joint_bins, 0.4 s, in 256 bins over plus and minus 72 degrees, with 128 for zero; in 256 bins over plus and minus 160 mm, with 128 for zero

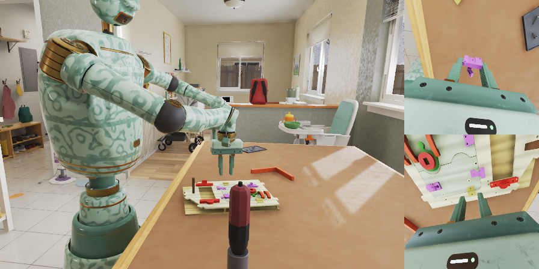R joints 68 0 -80 67 92 -105 -7, 484 34 73, 1 0 -100, -97 -26 -1, 28. L joints 47 76 -62 85 102 -79 -62, 414 527 72, 3 0 -100, 100 -6 3, 40. Torso joints 339. Base. Camera 537 -912 410, -15 97 -20, 99 15 0

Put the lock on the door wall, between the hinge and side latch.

128 128 128 128 128 128 128 64 130 129 129 133 130 123 134 69 128 128 128 128
